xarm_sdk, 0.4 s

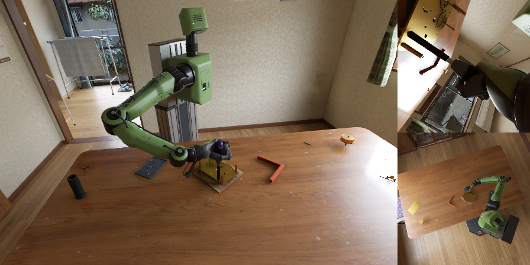R 454 -259 940, 93 36 -6, -37 93 -4, 0, tips 35 63 103, 20 36 70, 6 35 69, -9 32 63. Base. Camera 784 -853 1440, -56 66 -51, 78 62 -6
arm.set_servo_cartesian([454.1, -259.1, 939.8, -145.7, 86.1, -124.3])
arm.set_gripper_position(0)
arm.move_thumb(35.1, 62.8, 103.0)
arm.move_index(19.8, 36.2, 69.9)
arm.move_middle(5.6, 34.9, 69.5)
arm.move_ring(-9.3, 32.3, 62.9)
base.move(0.0, 0.0, 0.0)

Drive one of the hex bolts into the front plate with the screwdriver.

arm.set_servo_cartesian([453.9, -260.3, 938.6, -139.4, 86.6, -118.4])
arm.move_thumb(34.2, 65.4, 101.5)
arm.move_index(21.0, 46.2, 55.9)
arm.move_middle(5.7, 42.9, 58.4)
arm.move_ring(-10.0, 43.4, 53.0)
